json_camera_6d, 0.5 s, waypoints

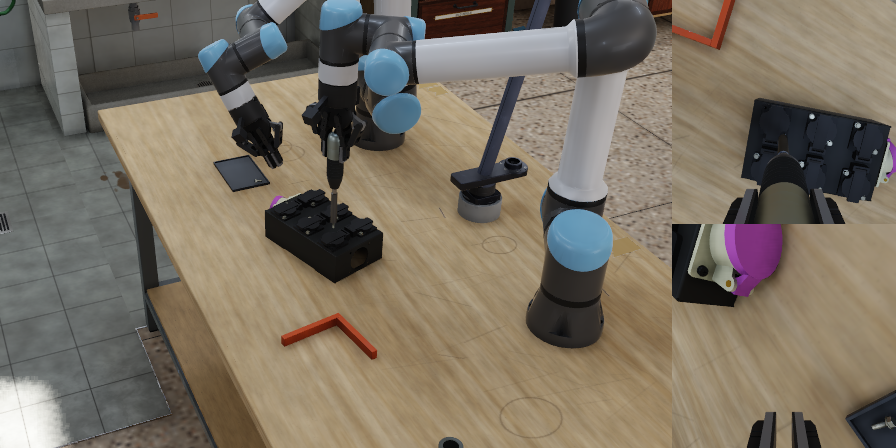R -151 -159 2224, 46 83 30, -83 30 47, 10. L -1 -152 1859, -4 84 54, -80 -35 48, 34. Camera 1946, 2 -83 -55
{"right": {"position": [-0.151, -0.159, 2.224], "rotation": [-0.299, 0.468, -0.832, -0.834, 0.295, 0.466], "gripper": 0.010}, "left": {"position": [-0.001, -0.152, 1.859], "rotation": [-0.594, 0.417, -0.688, -0.804, -0.345, 0.484], "gripper": 0.034}}

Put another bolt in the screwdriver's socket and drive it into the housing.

{"right": {"position": [-0.170, -0.160, 2.245], "rotation": [-0.721, 0.414, -0.556, -0.663, -0.180, 0.726], "gripper": 0.010}, "left": {"position": [-0.001, -0.153, 1.858], "rotation": [-0.594, 0.417, -0.688, -0.804, -0.345, 0.484], "gripper": 0.024}}
